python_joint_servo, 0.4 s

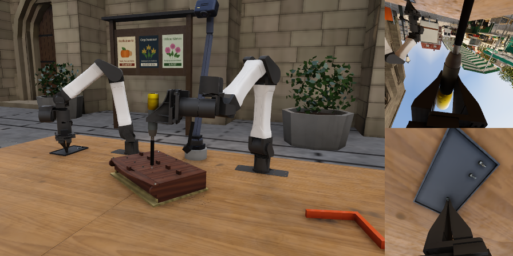R joints -58 9 120 51 90 -102, 184 -574 15, 0 0 -100, -70 71 0, 1. L joints 24 -1 129 -42 37 1, 393 5 233, 23 -97 4, 97 23 3, 29. Camera 1119 433 368, -91 -37 -19, -38 93 1
right.servo_j([-1.004, 0.152, 2.094, 0.896, 1.567, -1.780])
right.gripper.move(0.001)
left.servo_j([0.413, -0.020, 2.254, -0.726, 0.648, 0.017])
left.gripper.move(0.029)

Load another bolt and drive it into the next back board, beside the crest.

right.servo_j([-1.004, 0.130, 2.094, 0.896, 1.564, -1.769])
right.gripper.move(0.000)
left.gripper.move(0.024)
